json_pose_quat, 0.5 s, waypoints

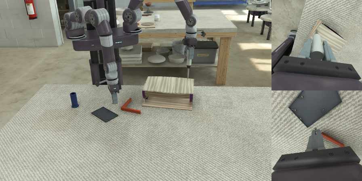R 406 -14 77, 6 3 -100, -100 -7 -6, 2. L 315 497 272, 0 -1 -100, 100 -8 0, 34. Base. Camera 1728 -164 841, -87 18 -46, 23 97 -4
{"right": {"position": [0.406, -0.014, 0.077], "rotation": [0.031, -0.730, 0.682, -0.010], "gripper": 0.002}, "left": {"position": [0.315, 0.497, 0.272], "rotation": [0.005, 0.735, 0.678, -0.003], "gripper": 0.034}, "base": [0.000, 0.000, 0.000]}

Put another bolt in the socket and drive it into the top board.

{"right": {"position": [0.405, -0.008, 0.087], "rotation": [0.086, -0.588, 0.804, -0.013], "gripper": 0.004}, "left": {"position": [0.315, 0.496, 0.268], "rotation": [0.002, 0.735, 0.678, -0.002], "gripper": 0.024}}
